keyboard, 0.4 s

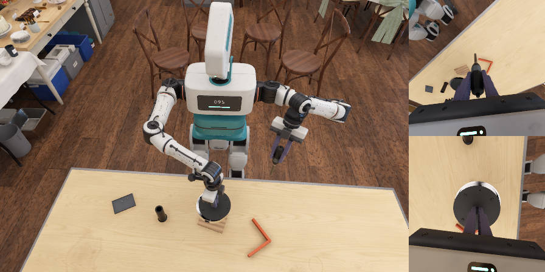R 14 1061 482, 5 100 -2, 36 0 93, 7. L 276 881 599, -18 95 -25, 83 1 -56, 30. Base. Camera 2026, -2 77 63, 100 3 0

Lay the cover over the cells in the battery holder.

R> a5 f11 w3 l1 x3 L> x30
